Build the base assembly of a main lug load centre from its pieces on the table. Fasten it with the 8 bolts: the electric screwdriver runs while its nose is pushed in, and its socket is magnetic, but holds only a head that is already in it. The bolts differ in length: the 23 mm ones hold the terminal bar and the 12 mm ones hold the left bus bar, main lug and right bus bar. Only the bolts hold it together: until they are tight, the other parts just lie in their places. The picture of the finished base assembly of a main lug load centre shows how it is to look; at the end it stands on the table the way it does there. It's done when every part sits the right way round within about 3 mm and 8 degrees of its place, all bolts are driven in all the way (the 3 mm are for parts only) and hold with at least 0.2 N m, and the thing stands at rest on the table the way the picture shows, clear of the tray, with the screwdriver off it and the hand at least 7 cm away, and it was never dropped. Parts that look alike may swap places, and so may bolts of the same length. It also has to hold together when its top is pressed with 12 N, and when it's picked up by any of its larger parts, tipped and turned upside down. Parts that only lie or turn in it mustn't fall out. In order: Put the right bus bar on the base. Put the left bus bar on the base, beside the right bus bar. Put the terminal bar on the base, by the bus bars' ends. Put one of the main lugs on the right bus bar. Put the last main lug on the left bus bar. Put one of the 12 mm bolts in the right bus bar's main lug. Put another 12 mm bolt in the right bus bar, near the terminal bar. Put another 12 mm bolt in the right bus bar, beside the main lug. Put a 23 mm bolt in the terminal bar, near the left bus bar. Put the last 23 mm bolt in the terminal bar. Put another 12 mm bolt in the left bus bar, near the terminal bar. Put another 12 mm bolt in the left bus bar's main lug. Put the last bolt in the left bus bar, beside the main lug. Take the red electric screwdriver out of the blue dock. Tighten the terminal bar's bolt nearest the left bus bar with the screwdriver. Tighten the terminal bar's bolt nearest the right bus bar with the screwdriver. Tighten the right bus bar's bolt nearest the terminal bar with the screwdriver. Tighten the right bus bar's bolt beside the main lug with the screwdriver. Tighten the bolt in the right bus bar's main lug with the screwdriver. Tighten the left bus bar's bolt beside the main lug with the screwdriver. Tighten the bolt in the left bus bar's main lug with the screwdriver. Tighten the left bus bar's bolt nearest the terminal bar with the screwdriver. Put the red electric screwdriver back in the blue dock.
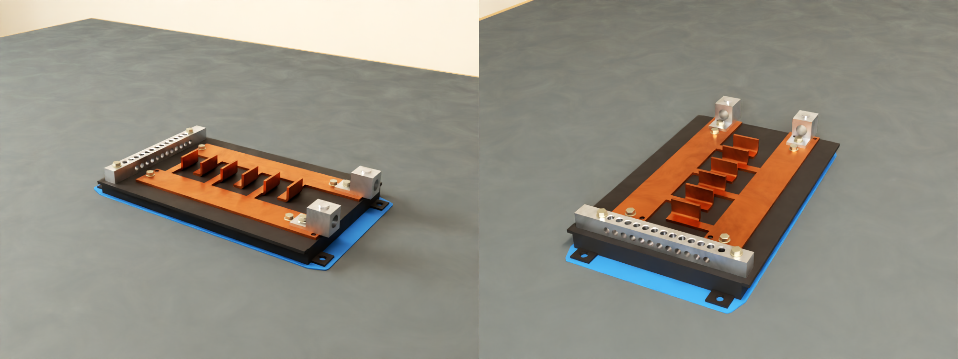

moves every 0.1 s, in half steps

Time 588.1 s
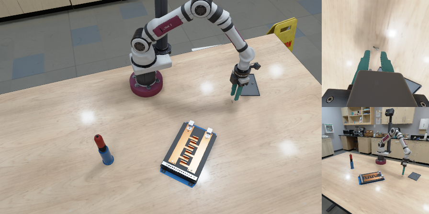C554 R585735435501600491467509594024

R499476506476422515500
R497478505475420516500
R496480507476422521500
R496482507476424523500
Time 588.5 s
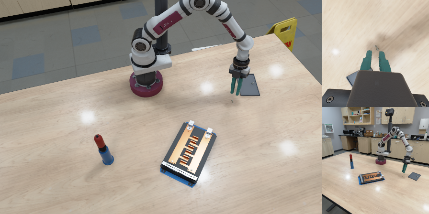C554 R584730436501597474419516557016

R497488505478428523500
R499496504480438524500
R500506502484454521500
R498514500488468514500
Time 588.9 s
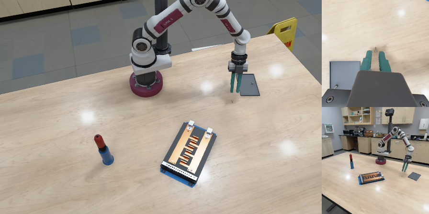C554 R584728436502591458400504505016

R497518497494482509500
R499516498
R500512498
R500506500500500500500
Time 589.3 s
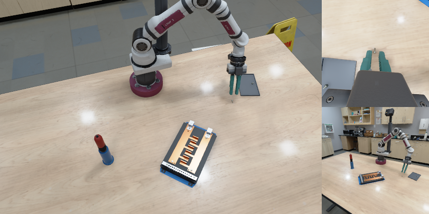C554 R584731436501590456400500497016

hold
hold
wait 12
R498502500
R499506498
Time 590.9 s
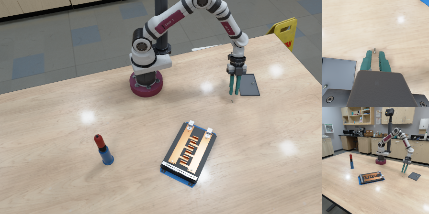C554 R584732436502590456400500497016

R501514496
R502520492
R502526492
R503528495
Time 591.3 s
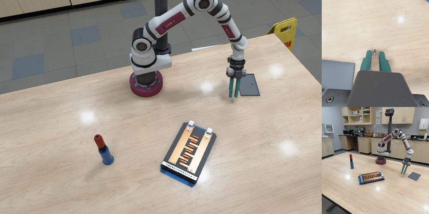C554 R584736435501590456400500497016

R503526497
R501524496
R499520498
R498514500
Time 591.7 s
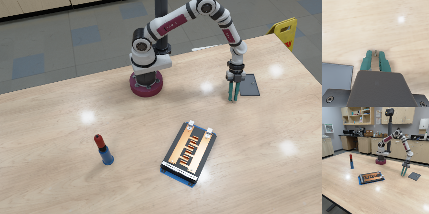C554 R584741434501590456400500497016

hold
R500502500
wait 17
R500500500500500500485
hold
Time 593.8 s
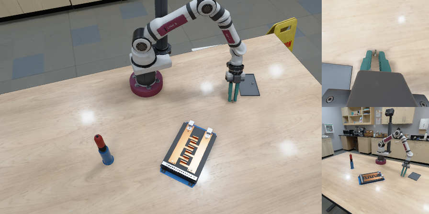C554 R584742434502590456400500497016

hold
hold
hold
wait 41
R500496500
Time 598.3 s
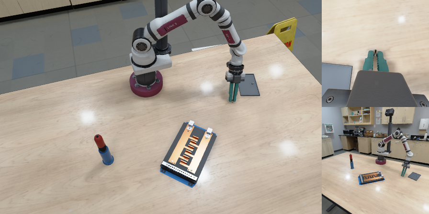C554 R584742434502590456400500497008

R500490500
R500488502502500500500
R500488502
R498494500504498501500
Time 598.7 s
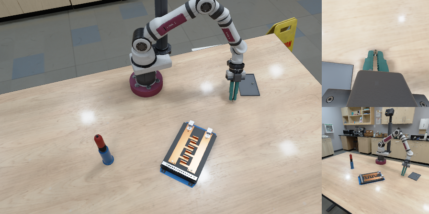C554 R584739434502590457400500496008

R499500498504498501500
R500504498
R500508500
R500508500
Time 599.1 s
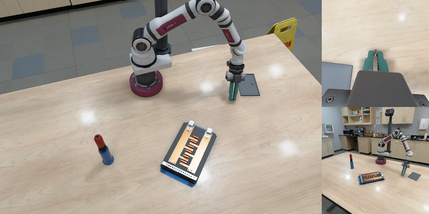C554 R584741434501591458400500496008

hold
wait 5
R500502500
R500504500
R500504500
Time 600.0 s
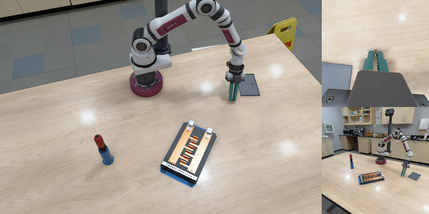C554 R584741434501591458400500496008

R500504500
R502506500
R502506500
R500500500
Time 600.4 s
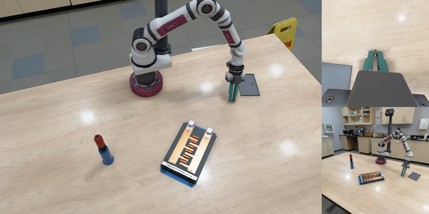C554 R584742434501590457400499496008

hold
hold
hold
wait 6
R500500500502500500514
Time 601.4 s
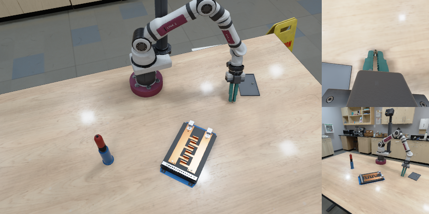C554 R584742434502591458400500496008

R500500500502500500507
hold
hold
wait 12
R500498500
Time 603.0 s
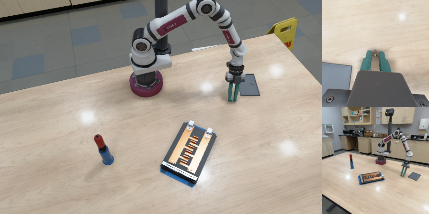C554 R584742434501591459400500496015

R501494502
R500488506
R500478508498500500500
R500470508496500499500
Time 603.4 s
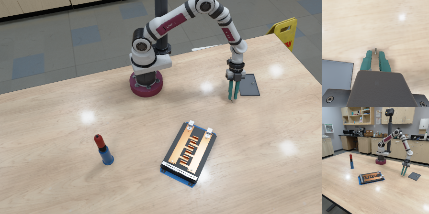C554 R584738435502591458400500496015

R500466506
R500470506498502500500
R501476504496502499500
R500484500
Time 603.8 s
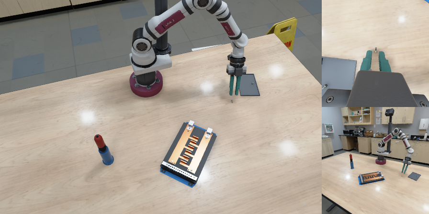C554 R584732436502590456400501496015

hold
hold
hold
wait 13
R500504500
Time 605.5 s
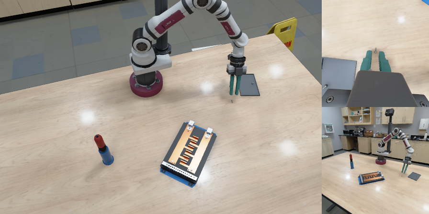C554 R584732436502590456400501496015

R499510498
R499518496
R500524494
R500528492
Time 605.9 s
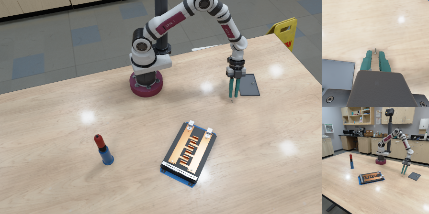C554 R584736435502590456400500496015

R502530492
R501526496
R500520498
R500514500
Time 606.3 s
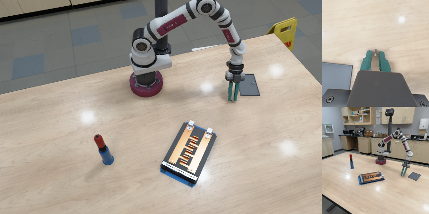C554 R584741434502590456400500497015

R500508500
hold
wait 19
R499500498
R499500496
